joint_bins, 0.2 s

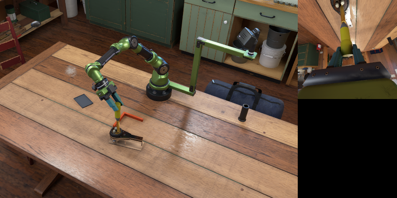R joints 34 40 38 63 -16 105 -128, 496 14 271, 0 65 -76, -100 0 0, 35. Camera 1486 705 1348, -67 -35 -65, -49 87 3

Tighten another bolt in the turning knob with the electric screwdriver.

127 128 128 125 127 131 128 68
